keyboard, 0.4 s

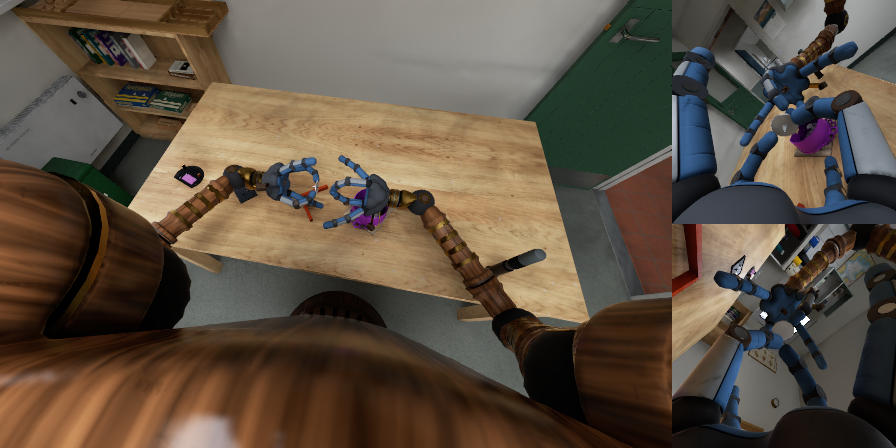R -9 612 415, -98 0 18, 0 -100 1, 0, tips 0 -15 173, 131 0 168, 0 3 168, -131 0 168. L -62 612 425, 99 -3 -16, -16 0 -99, 34, tips 0 27 163, 121 0 174, 0 -27 163, -121 0 175. Base. Camera 828, 0 90 43, 100 0 0

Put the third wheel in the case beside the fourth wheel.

R> f1 z28 thumb 0 -8 6 index 18 0 -12 middle 0 19 10 ring -18 0 -12 L> x15
